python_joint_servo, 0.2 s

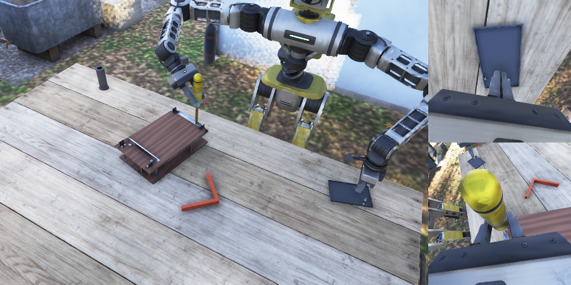R joints 81 82 -90 105 134 -58 -72, 415 -264 206, 16 75 -64, 98 -21 0, 33. L joints 75 72 -98 99 -98 69 -61, 399 385 44, 0 0 -100, -100 0 0, 2. Torso joints 399. Base. Camera 1273 182 921, -66 -28 -70, -44 90 6
right.servo_j([1.422, 1.424, -1.580, 1.824, 2.344, -1.014, -1.263])
right.gripper.move(0.033)
left.servo_j([1.308, 1.255, -1.716, 1.732, -1.719, 1.198, -1.058])
left.gripper.move(0.002)
torso.move(0.399)
base.move(0.000, 0.000, 0.000)

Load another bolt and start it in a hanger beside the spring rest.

right.servo_j([1.425, 1.425, -1.576, 1.826, 2.341, -1.020, -1.257])
right.gripper.move(0.024)
left.servo_j([1.308, 1.256, -1.716, 1.733, -1.719, 1.197, -1.058])
left.gripper.move(0.000)
